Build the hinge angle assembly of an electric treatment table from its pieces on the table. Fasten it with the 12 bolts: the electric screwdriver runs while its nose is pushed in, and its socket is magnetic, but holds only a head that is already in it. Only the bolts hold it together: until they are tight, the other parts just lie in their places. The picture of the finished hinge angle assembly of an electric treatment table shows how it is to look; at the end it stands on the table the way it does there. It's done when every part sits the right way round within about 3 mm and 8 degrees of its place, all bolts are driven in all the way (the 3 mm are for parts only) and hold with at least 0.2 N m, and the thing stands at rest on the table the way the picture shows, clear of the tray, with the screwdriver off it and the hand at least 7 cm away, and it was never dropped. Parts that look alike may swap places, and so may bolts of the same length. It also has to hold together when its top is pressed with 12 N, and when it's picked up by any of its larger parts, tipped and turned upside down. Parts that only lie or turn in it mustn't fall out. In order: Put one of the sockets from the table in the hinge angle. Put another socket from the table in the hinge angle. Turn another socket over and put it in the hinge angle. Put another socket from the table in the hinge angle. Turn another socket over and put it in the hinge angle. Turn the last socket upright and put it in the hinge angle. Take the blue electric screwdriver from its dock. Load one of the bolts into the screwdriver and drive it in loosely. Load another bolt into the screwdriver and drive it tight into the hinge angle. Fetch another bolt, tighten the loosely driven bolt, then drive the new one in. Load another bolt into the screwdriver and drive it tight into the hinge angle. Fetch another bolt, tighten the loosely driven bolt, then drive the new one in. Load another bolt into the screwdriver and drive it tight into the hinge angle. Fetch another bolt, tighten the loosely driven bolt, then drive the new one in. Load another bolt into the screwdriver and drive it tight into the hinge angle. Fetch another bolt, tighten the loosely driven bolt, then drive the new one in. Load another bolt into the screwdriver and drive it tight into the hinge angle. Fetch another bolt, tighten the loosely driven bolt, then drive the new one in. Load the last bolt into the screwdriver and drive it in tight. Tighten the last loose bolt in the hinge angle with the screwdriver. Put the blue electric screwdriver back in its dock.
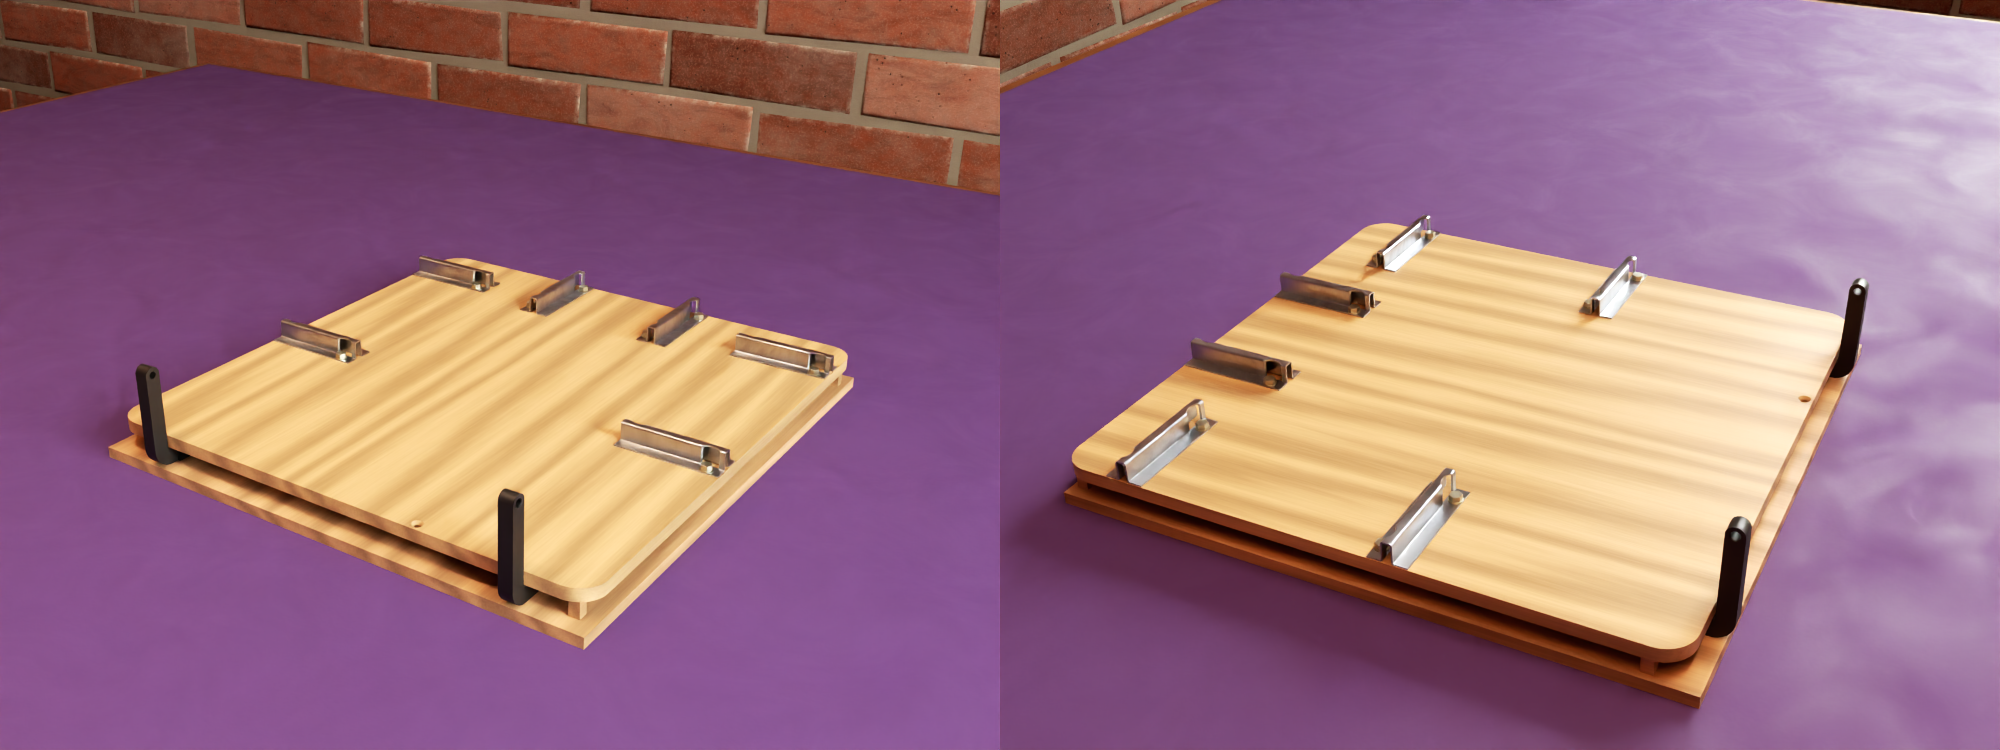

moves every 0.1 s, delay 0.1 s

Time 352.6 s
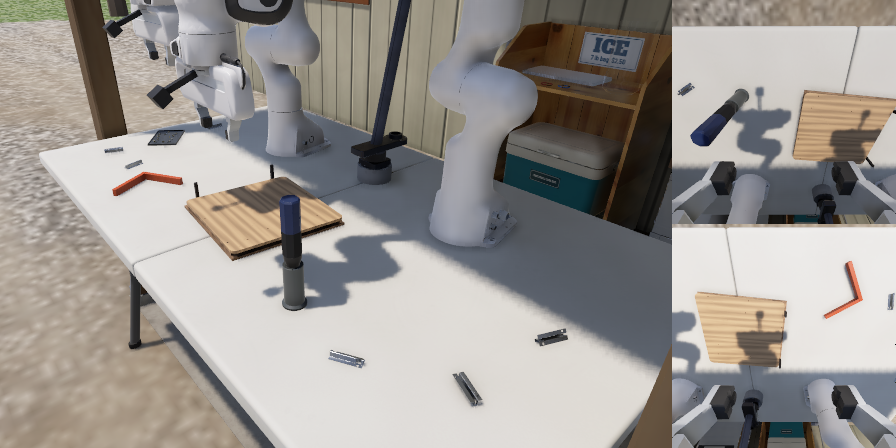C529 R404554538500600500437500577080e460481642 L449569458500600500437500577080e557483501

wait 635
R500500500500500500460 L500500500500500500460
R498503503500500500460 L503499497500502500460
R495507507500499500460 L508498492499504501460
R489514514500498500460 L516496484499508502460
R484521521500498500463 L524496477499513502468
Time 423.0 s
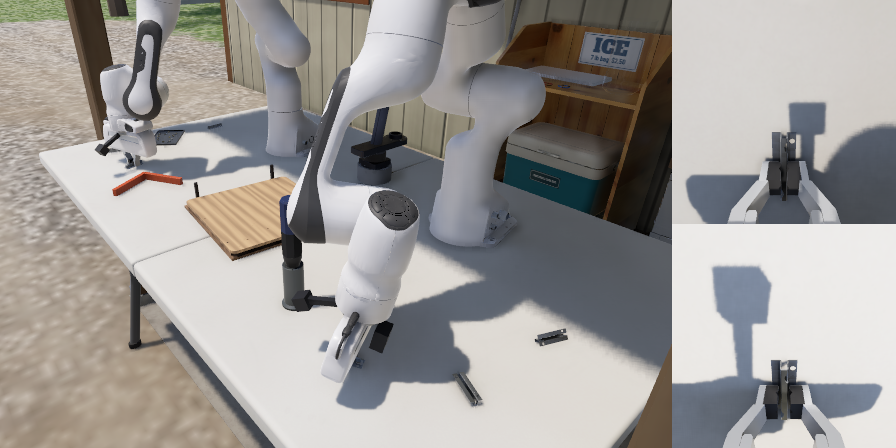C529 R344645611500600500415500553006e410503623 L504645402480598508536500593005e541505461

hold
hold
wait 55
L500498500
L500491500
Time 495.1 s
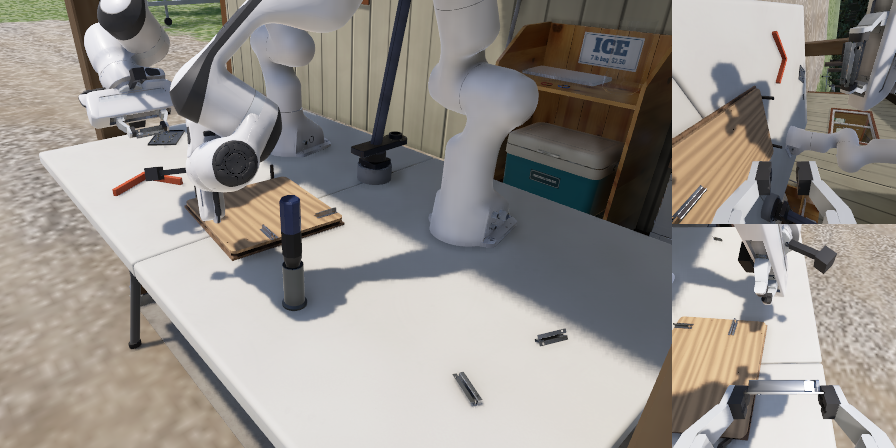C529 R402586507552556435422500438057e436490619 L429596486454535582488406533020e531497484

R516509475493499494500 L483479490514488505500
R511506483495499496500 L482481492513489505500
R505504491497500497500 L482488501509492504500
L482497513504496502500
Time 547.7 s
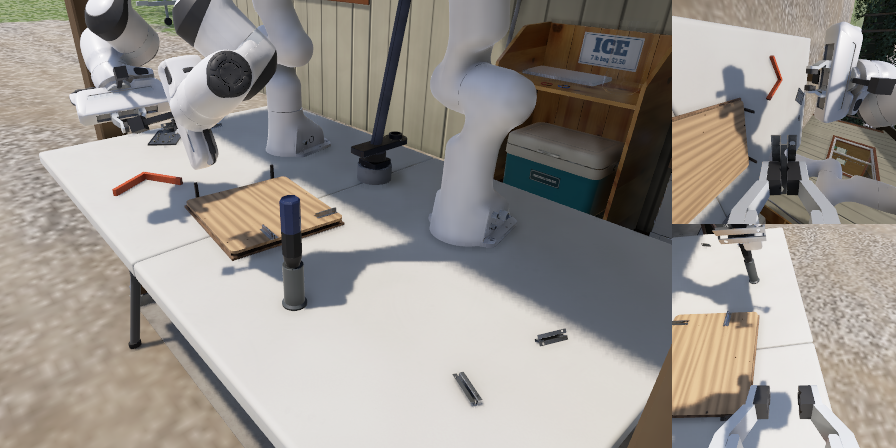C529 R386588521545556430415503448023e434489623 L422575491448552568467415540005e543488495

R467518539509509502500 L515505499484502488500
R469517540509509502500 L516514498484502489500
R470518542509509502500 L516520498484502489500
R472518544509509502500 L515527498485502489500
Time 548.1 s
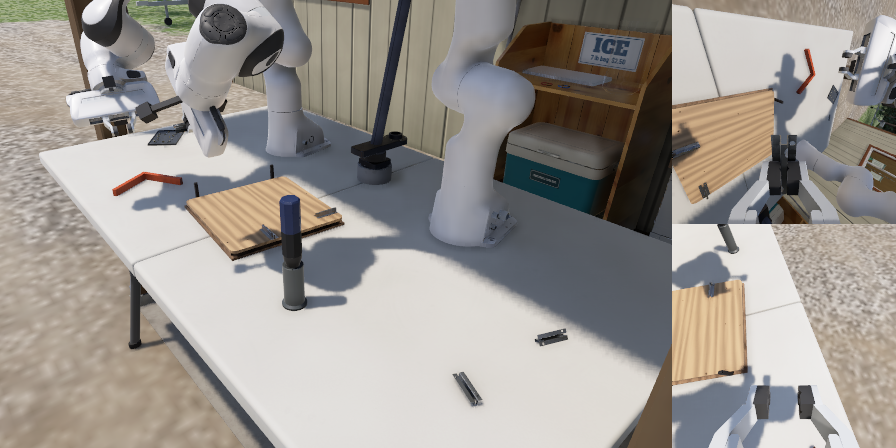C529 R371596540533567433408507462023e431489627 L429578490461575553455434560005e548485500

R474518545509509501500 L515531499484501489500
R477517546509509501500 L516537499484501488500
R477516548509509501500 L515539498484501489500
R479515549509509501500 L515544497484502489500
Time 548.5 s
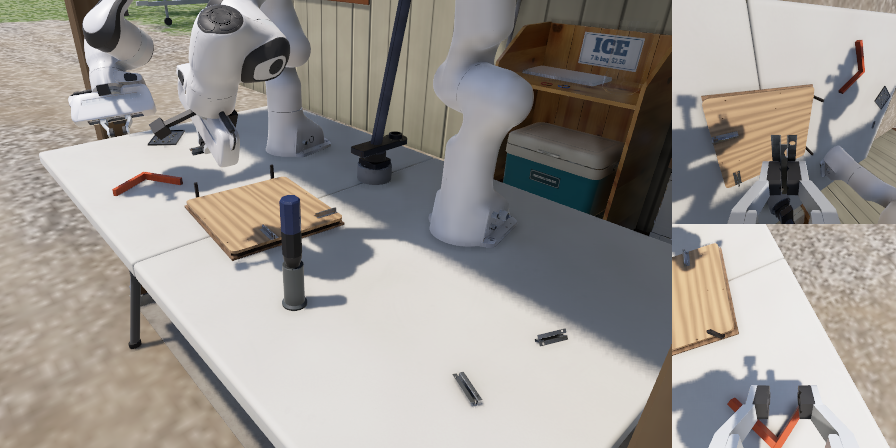C529 R362603557525574438404510473023e430489629 L435589489474589537448454572005e547486500

R481515550509509501500 L515548498484502489500
R483514550508509501500 L515550499485501490500
R485514550508509500500 L514549499486501491500
R487514550509509500500 L512543499488501492500
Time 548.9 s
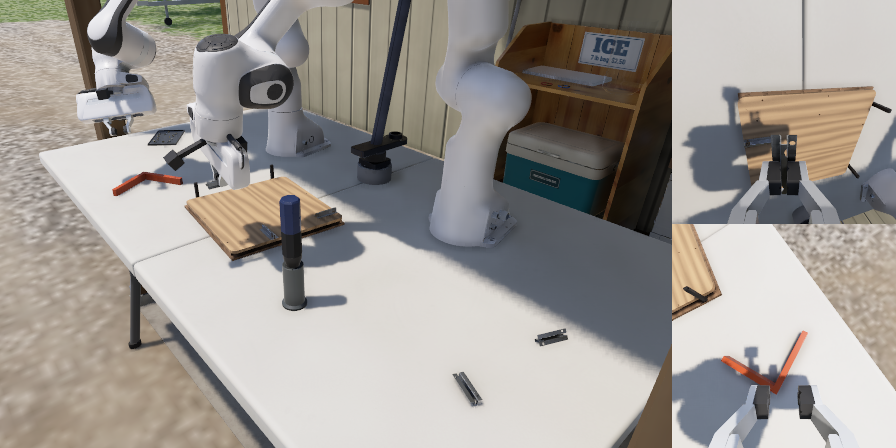C529 R354609578516581444401511488023e429488633 L441608488489598517444480580005e539489500

R488513551509509500500 L510535499490501493500
R490513552508509500500 L507524499493501496500
R492514552508509500500 L505516500496501498500
R495514553508510500500 L503507500498500499500
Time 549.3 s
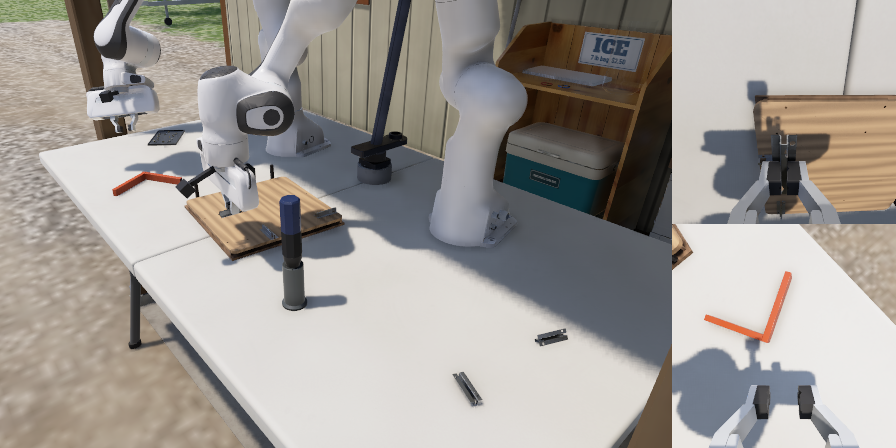C529 R349615599510587452401512502023e428488636 L445623487499600503444497583005e531494500

R496513553509510500500 L501502500
R499512554508510499500
R501512553508509499500
R504511554508509499500
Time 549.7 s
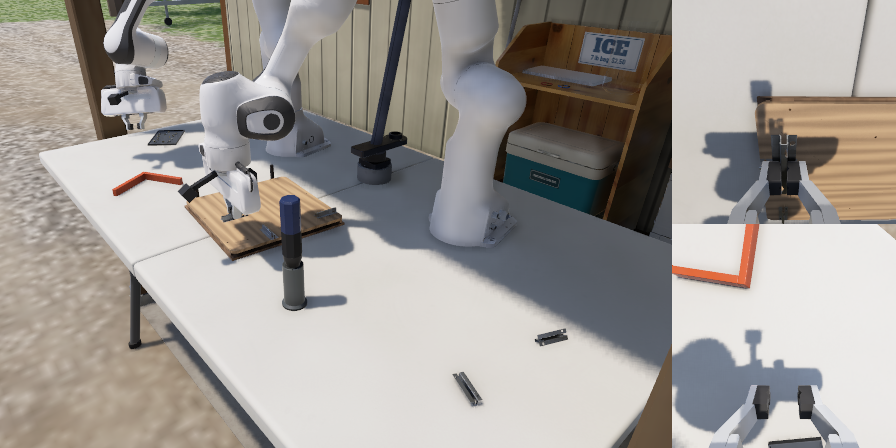C529 R348620622504592462402512517023e426488639 L446625487499600501444499583005e530494501

R506511552508509499500
R508510552508510500500
R511509552508510499500
R514508552507510499500
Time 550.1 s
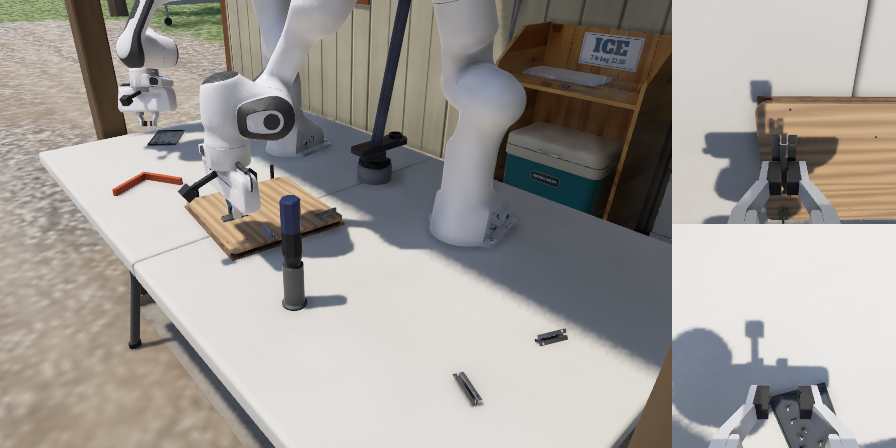C529 R350625644501596471406510532023e425489643 L446625487499600501444499583005e530494500

R517508552507510499500
R519508551507510499500
R521508550507510499500
R524508549507510499500
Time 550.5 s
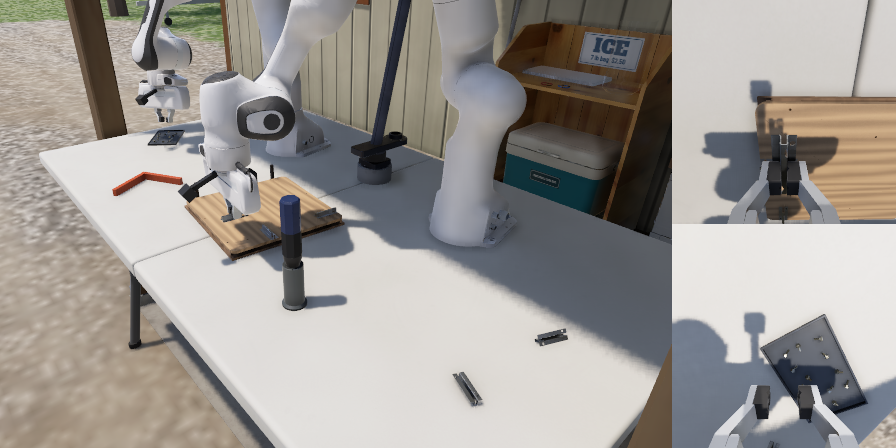C529 R357628666499598481412508546023e425489647 L446625487499600501444499583005e530494500

R526508548506510498500
R528508546506510498500
R530509544506511499500
R532508541506510499500
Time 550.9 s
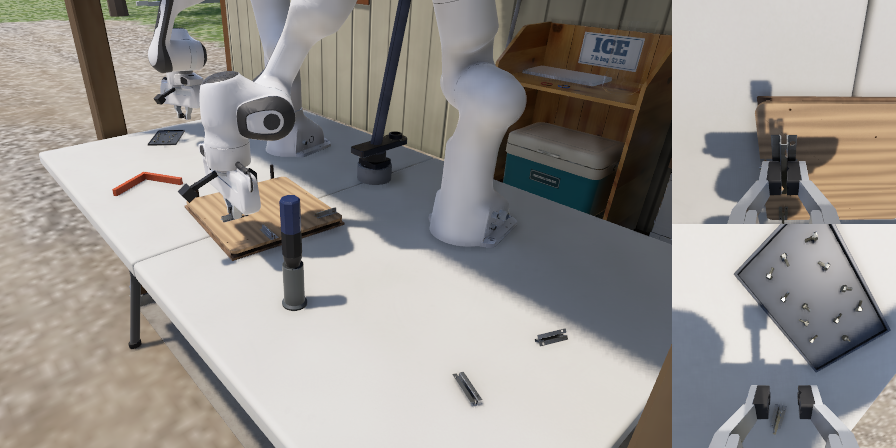C529 R368631686499599490420505559023e425489652 L446625487499600501444499583005e530494500

R532506539505510498500
R529505534505509499500
R525504527504507499500
R518504518503505499500
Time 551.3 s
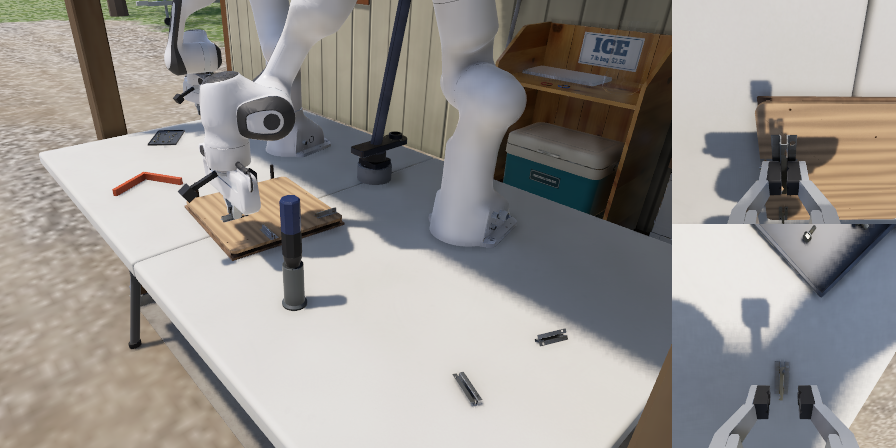C529 R381634702499600497429501570023e424490656 L446625487499600501444499583005e530494500

R511502512
R506502505501501499500
hold
hold
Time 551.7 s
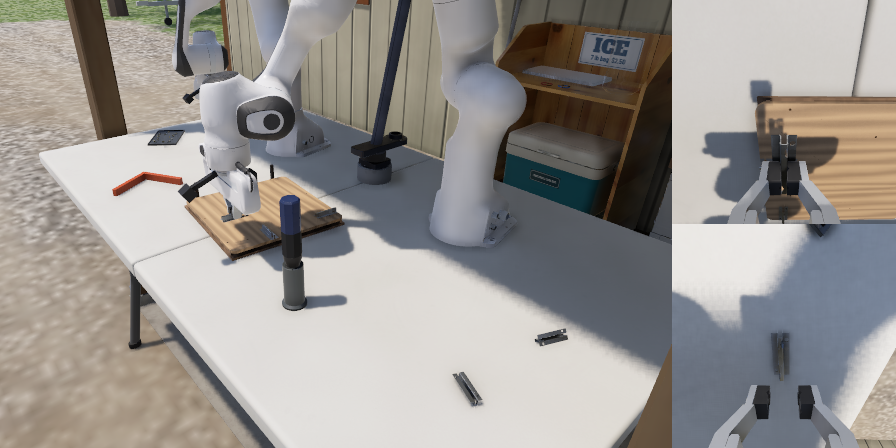C529 R387635707500600500432500574023e423491658 L446625487499600501444499583005e530494500

hold
R500500500
hold
hold
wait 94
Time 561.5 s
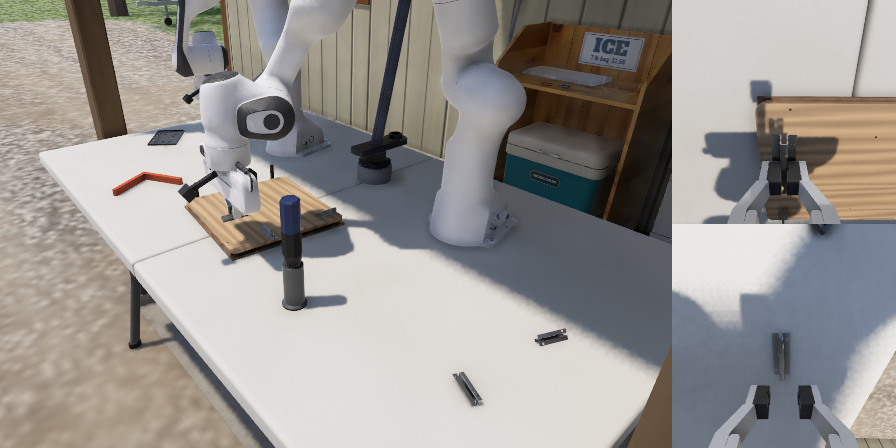C529 R387635707500600500432500574023e423491658 L446625487499600501444499583005e530494500

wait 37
L500501500
R500504499 L500505500
R500511499 L500511500
R500518498500498500500 L501519501500500499500
R500522498 L501526501
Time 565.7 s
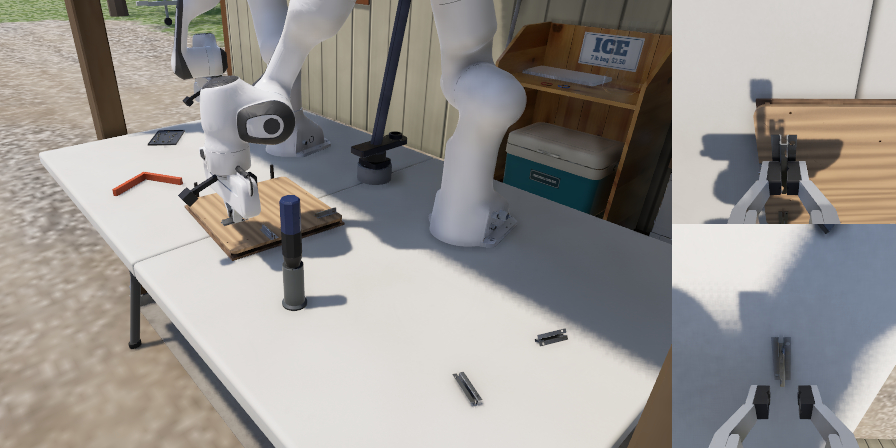C529 R387638707500600500432500574023e421492658 L446628487500600501444499583005e529495500

R500520498 L500526501
R501515499 L500521500500501500500
R500507500 L499514500
R500503500500500500477 L500510500
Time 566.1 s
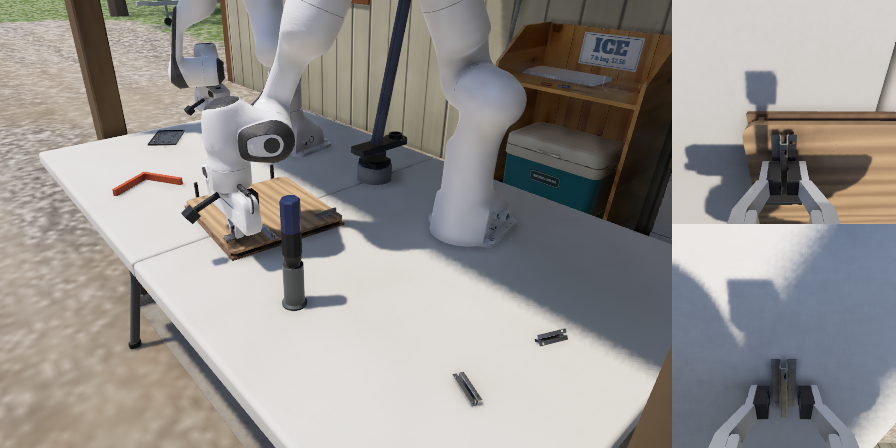C529 R387645706500600500431500573023e414497663 L446637487501600501445500583005e522500499

R500500500 L500506500
L501504500
hold
hold
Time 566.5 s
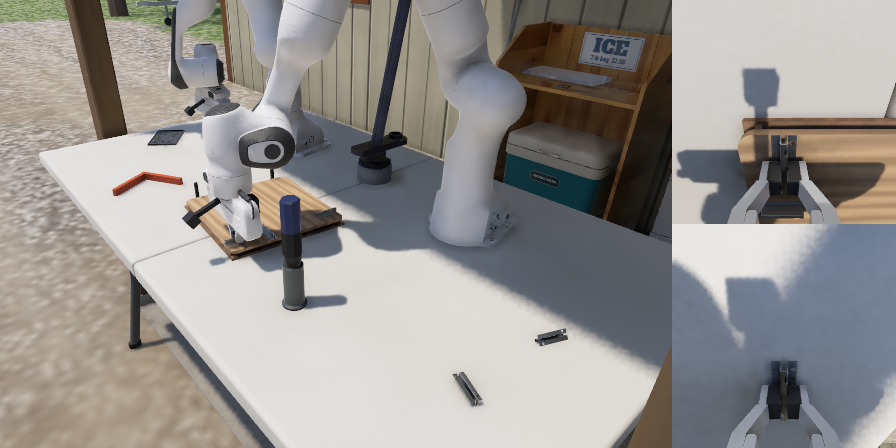C529 R387645706500600500431500573005e414497663 L446640487500600501445500583005e520502499

hold
L500501500
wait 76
R500499500 L500501500500500500514
R500494500
R499487499500499500500
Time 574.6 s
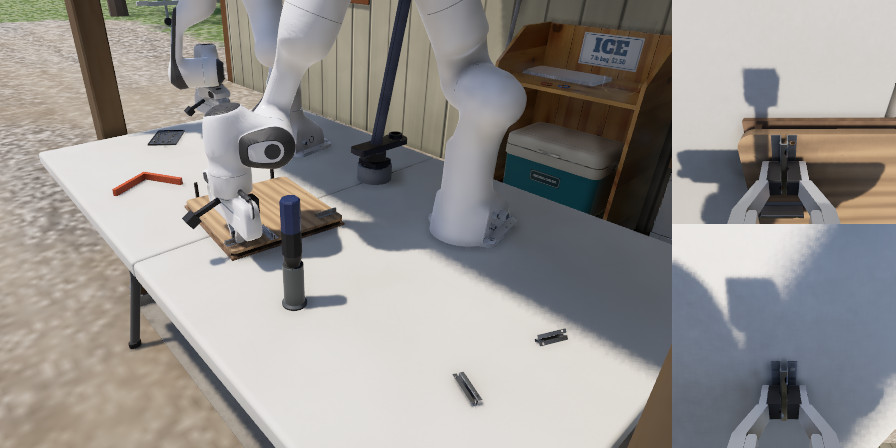C529 R387645706500600500431500573005e414497663 L446640487500600501445500583010e520502499

R493478493500495500500 L500500500
R487472483499491500500
R480472472499486500500
R475477465500483501500 L500499500
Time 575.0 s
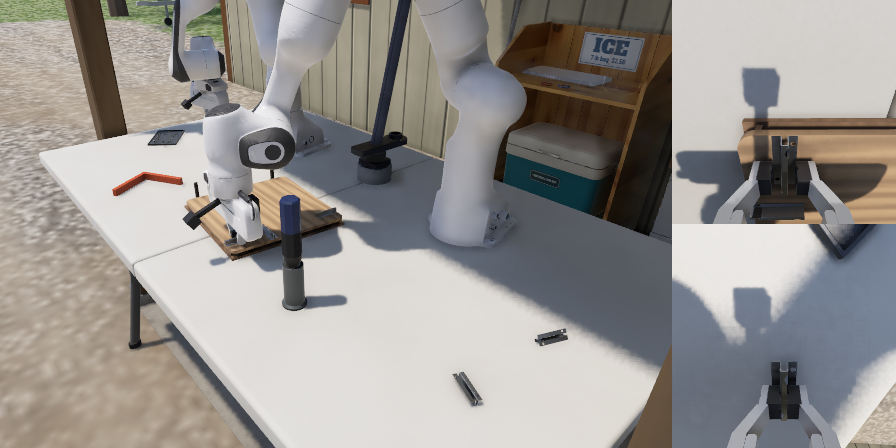C529 R384637703500600499426500568005e421492657 L446640487500600501445500583019e520502499

R472480461500481501500 L500494500
R472480461499481500500 L500486499
R473480461498481500500 L502474497
R474481460498481501500 L504465494500500499540
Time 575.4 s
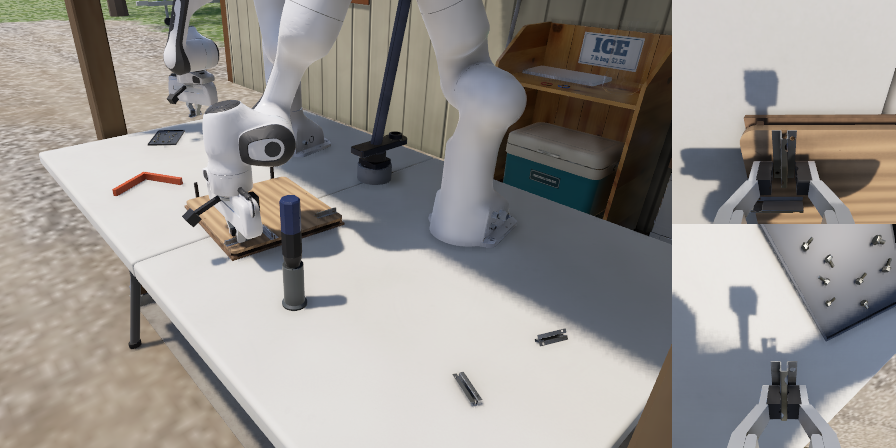C529 R373628688500600499411500546005e431487652 L446638487500600501445500583019e522501499

R476483458499481501500 L507458487501501498540
R479486457499481500500 L512456481501501497540
R482488455499480500500 L516455475501501497540
R484490455499481501500 L516455475501502496528
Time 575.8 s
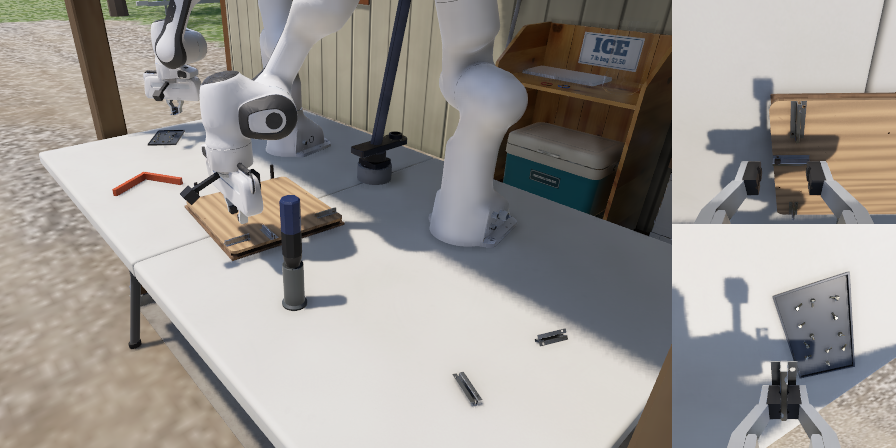C529 R363621671500600498402501520005e436485650 L449622482502600501446500584044e533492499

R486491453499481501500 L517456473501502496500
R489493452499481500500 L517457474501502496500
R491493451499481500500 L519458471501502495500
R493495451499481500500 L521459469501503495500
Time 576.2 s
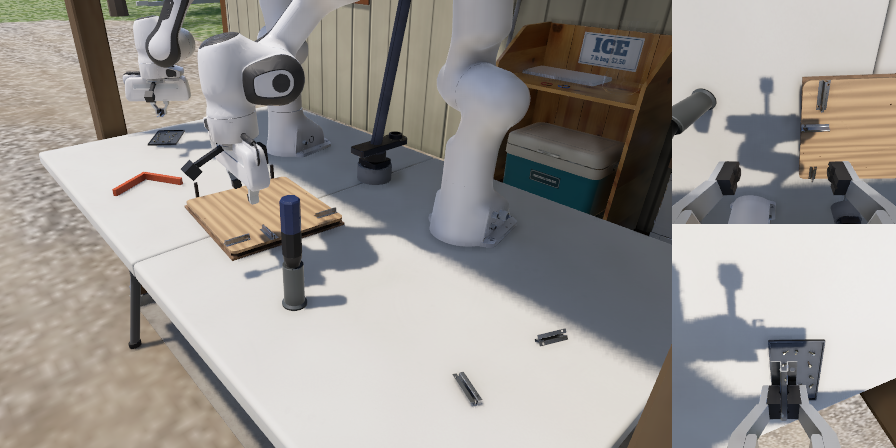C529 R357617651501600497400500492005e438484647 L456603471507600502448502586072e547486500

R495496450499481500500 L524463465501503495500
R496498450499481500500 L527467464501503495500
R498498450499481500500 L530473461502502494500
R502499450499481500500 L531478460502503493500
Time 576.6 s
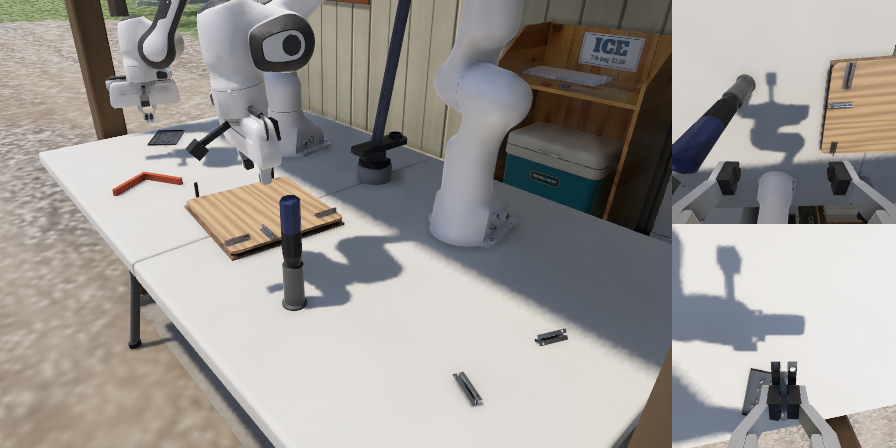C529 R354616630502600496406500465005e437484642 L466588458513599503452504588072e557483500

R504498450499481500500 L534485459502503493500
R506499451500481500500 L535490459502503493500
R508499451500481500500 L537493459502503493500
R512501451499481500500 L538496459502503493500
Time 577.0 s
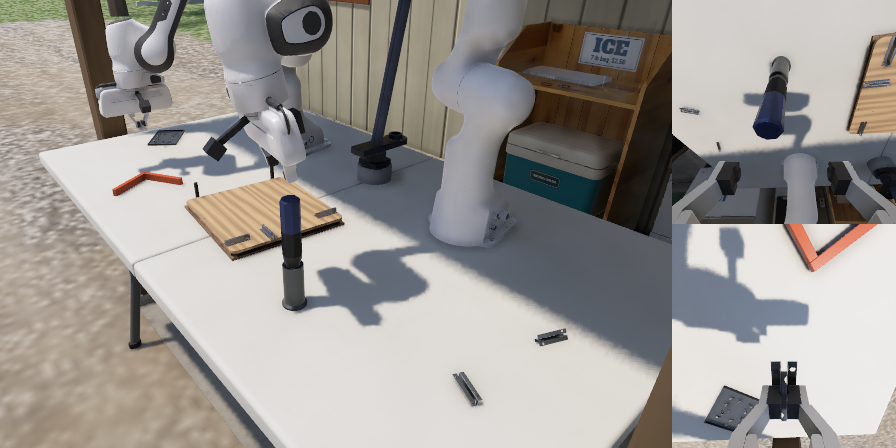C529 R355615610503600497420500440005e436485637 L479581441522597505457505590072e561482498

R514501451499481500500 L539499460502503494500
R516501451499481501500 L540502462503503494500
R519501452500481501500 L540504464503503493500
R522502452500481500500 L541505465502502493500
